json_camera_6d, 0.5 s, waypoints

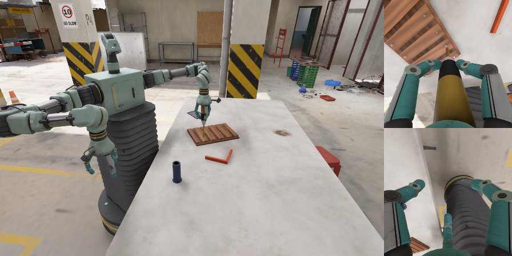R -352 167 827, 0 88 47, -73 -32 60, 96, tips 0 -56 147, 48 28 147, -49 28 147. L 74 -66 1245, 2 91 42, 25 40 -88, 30, tips 0 25 146, 18 -11 146, -19 -12 146. Base. Camera 702, 0 -88 -47
{"right": {"position": [-0.352, 0.167, 0.827], "rotation": [-0.679, 0.345, -0.649, -0.734, -0.322, 0.597], "gripper": 0.096, "thumb": [0.000, -0.056, 0.147], "index": [0.048, 0.028, 0.147], "middle": [-0.049, 0.028, 0.147]}, "left": {"position": [0.074, -0.066, 1.245], "rotation": [0.969, -0.124, 0.213, 0.246, 0.404, -0.881], "gripper": 0.030, "thumb": [0.000, 0.025, 0.146], "index": [0.018, -0.011, 0.146], "middle": [-0.019, -0.012, 0.146]}, "base": [0.000, 0.000, 0.000]}

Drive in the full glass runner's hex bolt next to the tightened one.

{"right": {"position": [-0.352, 0.167, 0.827], "rotation": [-0.678, 0.350, -0.646, -0.735, -0.321, 0.598], "gripper": 0.096, "thumb": [0.000, -0.056, 0.147], "index": [0.049, 0.028, 0.147], "middle": [-0.049, 0.028, 0.147]}, "left": {"position": [0.081, -0.056, 1.246], "rotation": [0.969, -0.134, 0.206, 0.244, 0.425, -0.871], "gripper": 0.015, "thumb": [0.000, -0.007, 0.127], "index": [-0.019, 0.012, 0.114], "middle": [0.019, 0.010, 0.115]}, "base": [0.000, 0.000, 0.000]}
